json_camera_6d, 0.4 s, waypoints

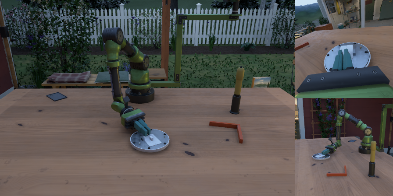R -4 136 986, 59 47 -65, -80 28 -53, 6. Camera 539, 0 -92 -38
{"arm": {"position": [-0.004, 0.136, 0.986], "rotation": [0.070, -0.836, -0.545, -0.804, 0.276, -0.526], "gripper": 0.006}}

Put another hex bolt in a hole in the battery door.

{"arm": {"position": [-0.004, 0.137, 0.987], "rotation": [0.064, -0.828, -0.557, -0.805, 0.288, -0.519], "gripper": 0.013}}
